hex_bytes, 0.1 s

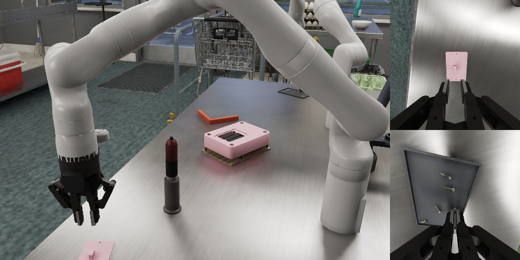R 544 549 1858, 20 97 -13, 57 0 82, 2. L -222 464 653, 1 100 0, 100 -1 -3, 22. Camera 579, 0 39 92, 100 0 0

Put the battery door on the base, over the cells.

800800800800800800FF17FA8008057F87FA80DBD1
